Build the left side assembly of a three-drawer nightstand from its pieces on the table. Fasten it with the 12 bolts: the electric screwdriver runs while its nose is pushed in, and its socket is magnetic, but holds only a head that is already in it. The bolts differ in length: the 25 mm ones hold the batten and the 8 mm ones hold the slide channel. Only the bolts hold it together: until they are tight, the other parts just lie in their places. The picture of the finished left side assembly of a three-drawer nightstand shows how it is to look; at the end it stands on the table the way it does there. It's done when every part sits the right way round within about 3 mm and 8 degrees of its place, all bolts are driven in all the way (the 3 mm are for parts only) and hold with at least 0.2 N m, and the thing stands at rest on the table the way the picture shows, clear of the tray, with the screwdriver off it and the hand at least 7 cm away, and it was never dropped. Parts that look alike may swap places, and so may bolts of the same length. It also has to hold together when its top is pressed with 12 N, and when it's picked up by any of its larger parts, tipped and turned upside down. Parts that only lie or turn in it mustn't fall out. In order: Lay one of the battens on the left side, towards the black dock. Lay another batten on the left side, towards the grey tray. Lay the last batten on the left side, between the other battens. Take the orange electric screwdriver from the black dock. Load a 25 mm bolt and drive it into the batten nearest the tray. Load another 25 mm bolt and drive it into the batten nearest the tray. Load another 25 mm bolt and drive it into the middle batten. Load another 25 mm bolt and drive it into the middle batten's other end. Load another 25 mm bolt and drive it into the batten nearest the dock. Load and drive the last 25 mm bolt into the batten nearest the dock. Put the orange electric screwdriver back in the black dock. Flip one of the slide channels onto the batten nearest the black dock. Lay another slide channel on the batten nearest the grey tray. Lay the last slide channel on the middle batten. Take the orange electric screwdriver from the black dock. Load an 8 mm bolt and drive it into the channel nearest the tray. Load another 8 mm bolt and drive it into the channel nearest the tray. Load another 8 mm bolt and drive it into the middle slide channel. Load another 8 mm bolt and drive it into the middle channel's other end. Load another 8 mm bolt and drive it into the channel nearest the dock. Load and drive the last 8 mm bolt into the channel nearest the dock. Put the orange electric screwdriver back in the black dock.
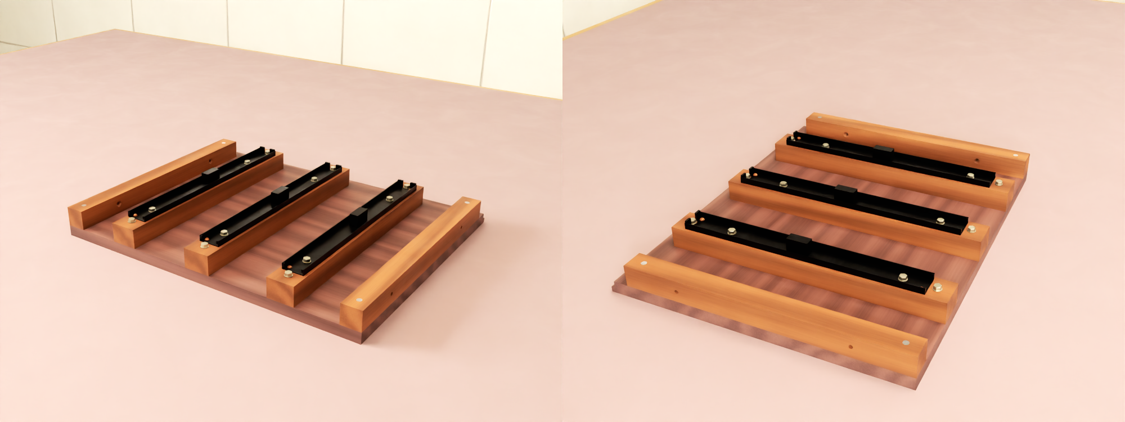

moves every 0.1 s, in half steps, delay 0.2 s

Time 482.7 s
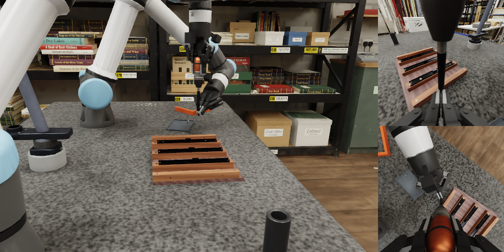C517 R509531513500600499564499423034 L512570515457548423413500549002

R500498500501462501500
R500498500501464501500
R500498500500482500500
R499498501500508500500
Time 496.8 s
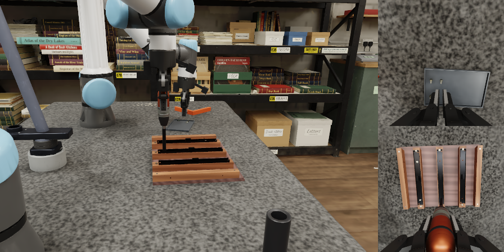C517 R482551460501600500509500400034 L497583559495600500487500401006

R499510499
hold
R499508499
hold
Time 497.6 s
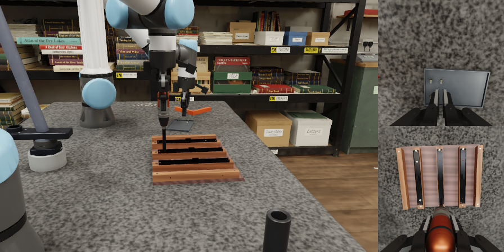C517 R482551460501600500509500400034 L497583559495600500487500401006

hold
R499510499
L500504500
R499508499 L500516500500502500500
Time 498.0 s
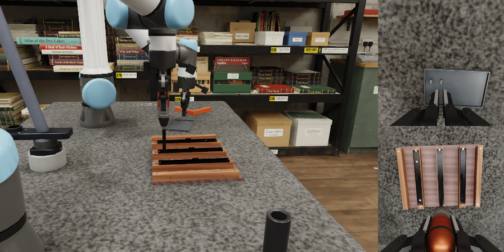C517 R482552460501600500509500400034 L497583559495600500487500401006

L500526500500504503500
L500530500500504503500
L500528500500504500500
R499510499 L500522500
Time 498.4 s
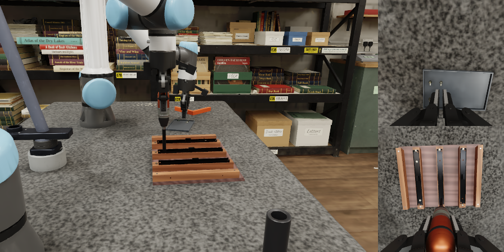C517 R482552460501600500509500400034 L497586559494600500486500401006

L500514500
R499508499
hold
hold
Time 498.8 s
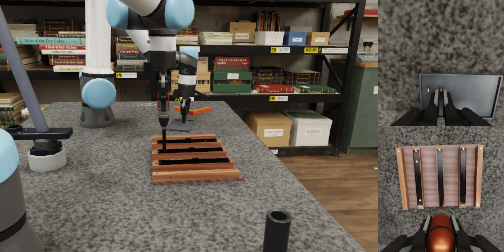C517 R482552460501600500509500400034 L497590559494600501484500401006

R499510499 L500504500500500500495
hold
hold
hold
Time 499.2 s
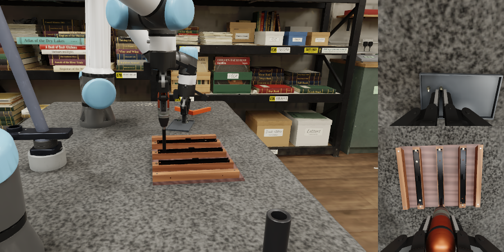C517 R482552460501600500509500400034 L497590559495600501484500401006

hold
hold
hold
hold
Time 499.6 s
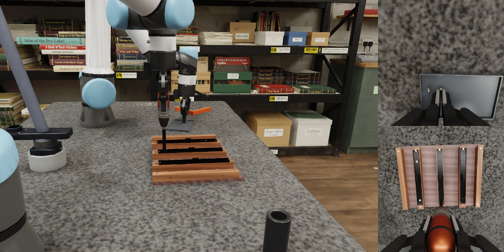C517 R482552460501600500509500400034 L497590559495600501484500401002

hold
hold
hold
hold
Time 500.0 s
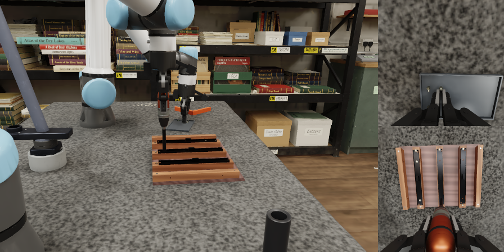C517 R482552460501600500509500400034 L497590559495600501484500401002

hold
R499508499499498501500 L499502499
R500502500499494501500 L499494499
R500494500499492501500 L500482500
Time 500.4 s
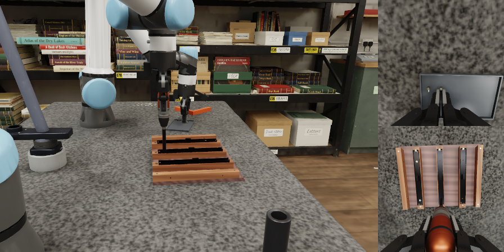C517 R482552460501600500509500400034 L497590559495600501484500401002

R500474500 L500464500
R500460500500498500500 L500456500
R500464500 L501462501
R500486500 L500478500
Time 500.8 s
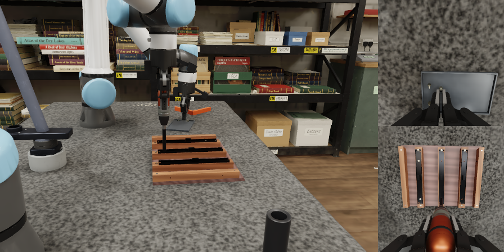C517 R482551460500600499513499401034 L497588559495600501484500401002

L500490500
hold
hold
hold
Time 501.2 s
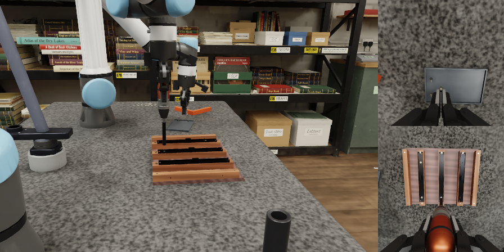C517 R482545460500600499513499401034 L497581559495600501484500401002

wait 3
R501494501 L501498499499504501500
R503484506 L503494494494510503500
R508470518 L506488487486520506500
R519458539 L510480480475536510500
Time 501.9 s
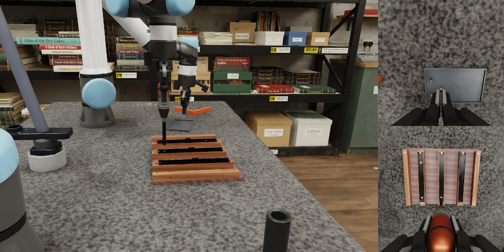C517 R482545460500600499513499401034 L497580559494600500482499402002

R531452558500502500500 L513474474464548510500
R537450572 L517468469457556509500
R541456580500502500500 L518468468452560505500
R545468584500502500500 L518470465449560502500
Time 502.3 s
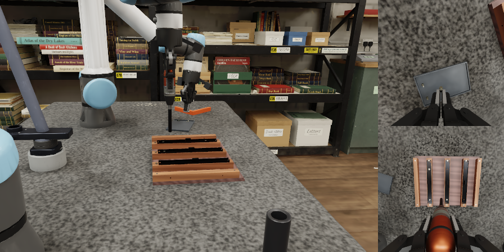C517 R487536470500600499512499401034 L499576554486598483455479413002

R548480587 L521476462446556500500
R548488590501502501500 L522482461445554496500
R547492588 L524490459442552493500
R545494587501502499500 L525494458439550487500
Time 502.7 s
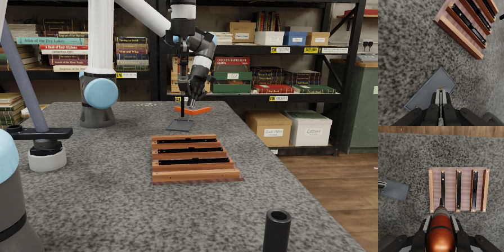C517 R497530488500600498511498401034 L504570546473587459425454452002

R542494579501502499500 L526496456438546485500
R534494566501502499500 L526496456437542480500
R526496551 L526496456437540478500
R517496535 L526496456434536475500
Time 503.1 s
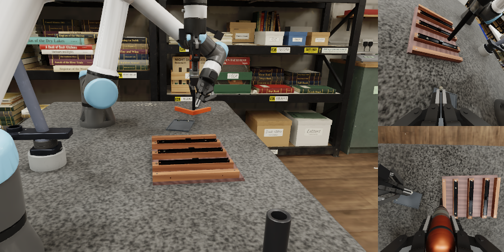C517 R506528506500600499510498400034 L509568537463568437411454504002

R511496518 L525498452435530473500
L517500448435526473500
L506506446448518477500
L490514445470508489500
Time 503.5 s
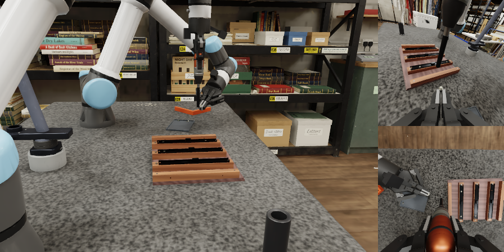C517 R509528513500600499509499400034 L514567527455544422411484542002

L479516454490502496500
R500498500 L483512468
L491506483
L497502494500500500500
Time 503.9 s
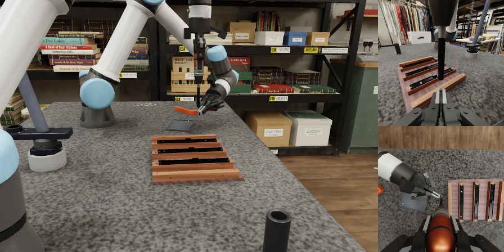C517 R509528513501600499509499400034 L512570517453532418413500549002

hold
hold
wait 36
R501502501
R501508501
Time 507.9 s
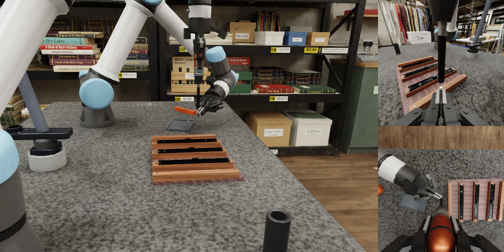C517 R509528513501600499509499400034 L511570515453532418413500549002

R501512501
R501510501
R501508501
R500508500
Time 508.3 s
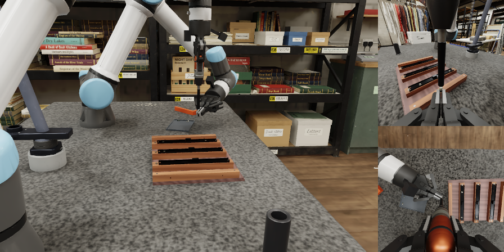C517 R510530513500600499509499400034 L511570515453532418413500549002

R500506500500494500500
R500502500500478500500
R500500500500466500500
R499500499500462500500
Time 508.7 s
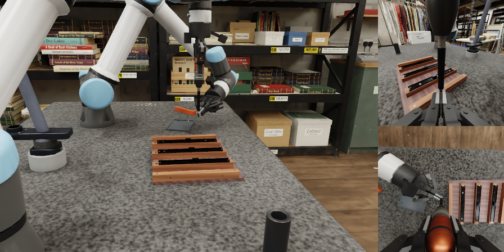C517 R510531513500600499513499401034 L511570515453532418413500549002

R499500499500462500500
R500500500500462500500
R500500500500464500500 L500498500
R500500500500464500500
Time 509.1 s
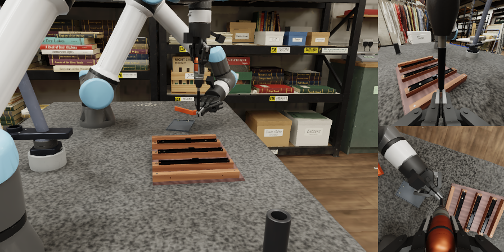C517 R509531513500600499541499409034 L511570515453532418413500549002

R500502500500474500500
R500502500500500500500
R500502500500516500500
hold
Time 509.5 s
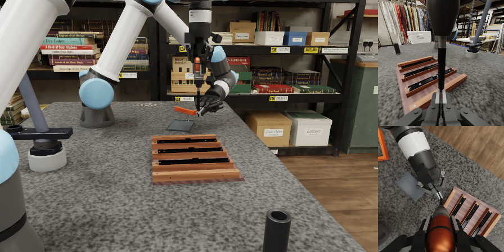C517 R509531513500600499559499419034 L511570515453532418413500549002

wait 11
R500500500
hold
R501498499
hold
hold
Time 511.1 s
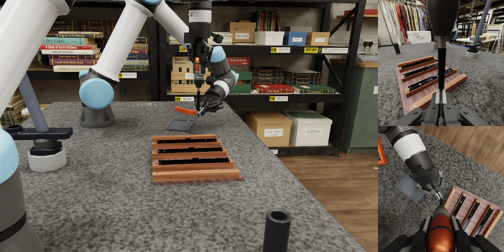C517 R509531513500600499553499415034 L511570515453532418413500549002

R500496500500486500500
R500494500500470500500
R500496500500464500500
R500496500500462500500
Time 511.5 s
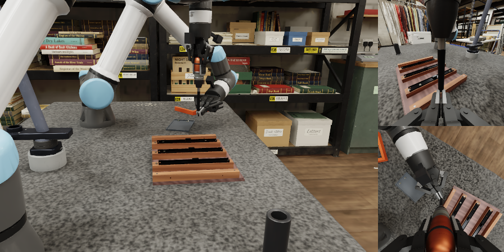C517 R510532513500600499560499420034 L511570515453532417413500549002

R500496500500462500500
R500496500500462500500
R500496500500462500500
R499496499500466500500
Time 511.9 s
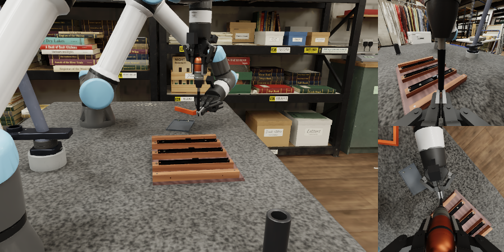C517 R510532513500600499580500440034 L511570515453532417413500549002

R499496499500488500500
R500496500500512500500
R500496500500514500500
R500496500500506500500
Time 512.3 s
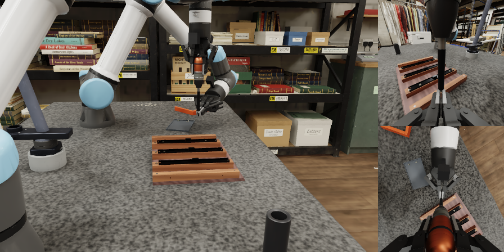C517 R509531513500600499588500453034 L511570515453532417413500549002

hold
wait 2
R500498500
R500502500
hold
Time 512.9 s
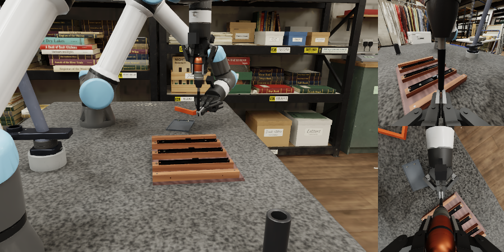C517 R510531513500600499586500449034 L511570515453532417413500549002

R500498500
R500494500
hold
hold
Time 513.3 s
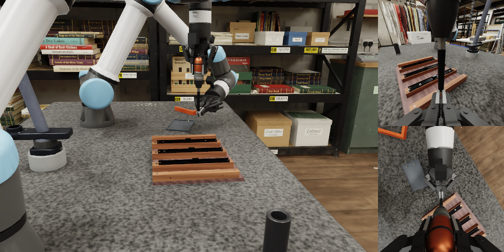C517 R510532513500600499586500449034 L511570515453532418413500549002

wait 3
R500498500
R500500500
R500502500
L499502499500500500514
L499500499500500500509
hold
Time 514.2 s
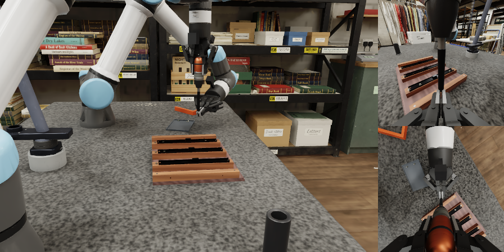C517 R510532513500600499586500449034 L511570515453532418413500549002

hold
hold
hold
hold
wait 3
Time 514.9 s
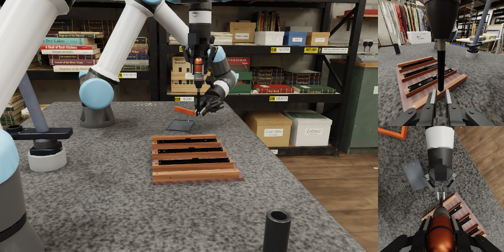C517 R510532513500600499586500449034 L511570515453532418413500549015

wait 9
L502500504
L508496512
L513492525501498501500
L518488543509496505500
R500498497500502500500 L517486559522494509500
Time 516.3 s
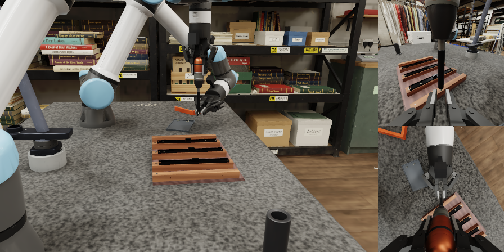C517 R510532513500600499586500449034 L512570517453532418413500549015

R501500487500508500500 L500494559540486518500
R506504470500516500500 L484504556558476526500
R510508444500526500500 L476510554564470528500
R512512424500536500500 L474510552563468525493
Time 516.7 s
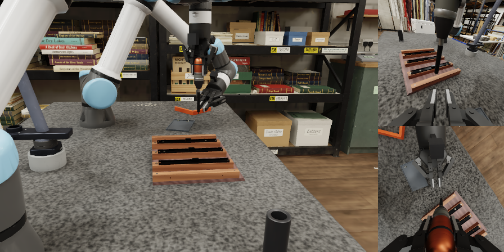C517 R510532511500600499584500445034 L514568529456545422410481539015

R514514410500546500500 L474508552563464522500
R515516403500550500500 L474508555562458518500
R518516403500550500500 L476510554560456514500
R518516403497550500500 L476510554559454513500
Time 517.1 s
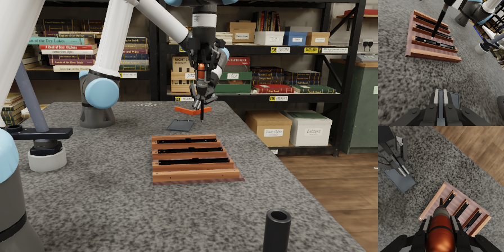C517 R513536494500600500564500423034 L508570541464569437412453500006

R517516404497550500500 L476510554559450510500
R514516413499546499500 L476512554557448506500
R512522433500540500500 L476514551552446502500
R508528456499532501500 L476518551551442498500
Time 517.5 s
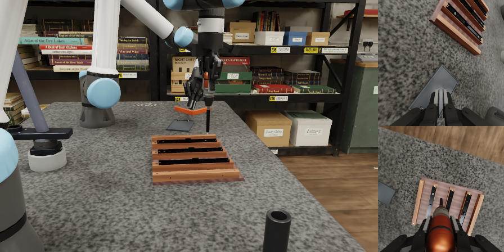C517 R517540473500600500531500405034 L503572552475588459426455450006

R503524479497522500500 L480524546548442495500
R500518494499512499500 L486528536545446492500
R500508500500506500500 L492532520538454491500
L496530507528464490500
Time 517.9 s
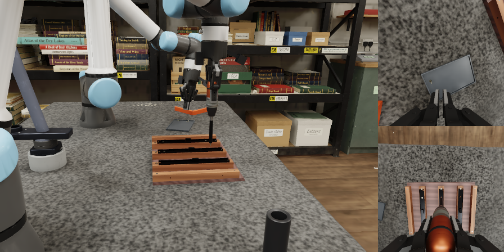C517 R518545465500600499510499401034 L498577563487598484456480413006

L499524501520474493500
L500514500513486495500
L499506499506494497500
hold
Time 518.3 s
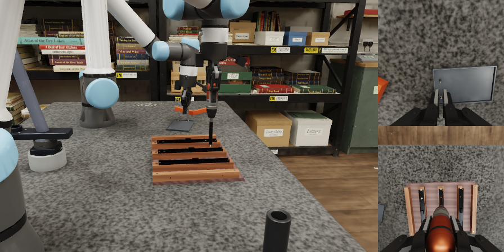C517 R518546465500600499509499400034 L498582565494600499478498402006

hold
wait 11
R500500500
R500504500
R500510500
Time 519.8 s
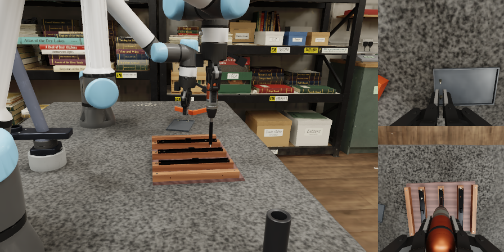C517 R518546465500600499509499400034 L498583564495600501479500402006

R500510500
R500508500
R500504500
R500504500
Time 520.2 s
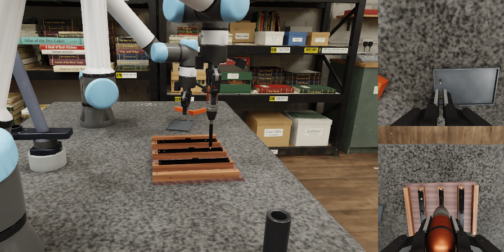C517 R518548465500600499509499400034 L498583564495600501479500402006

R500504500
hold
R500500500
hold
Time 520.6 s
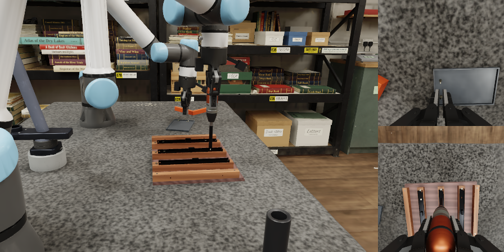C517 R518549465500600499509499400034 L498583564495600501479500402006

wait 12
R500500500
R499504499
R499508499
R499510499
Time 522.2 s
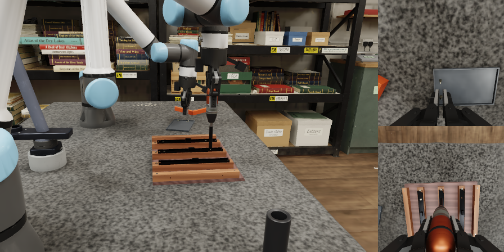C517 R518550465500600499509499400034 L498583564495600501479500402006

R499512499
hold
hold
R499508499
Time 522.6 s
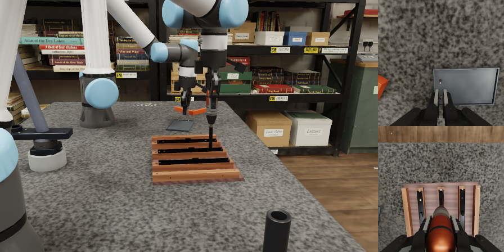C517 R518551465500600500509499400034 L498583564495600501479500402006

hold
hold
R499508499
hold
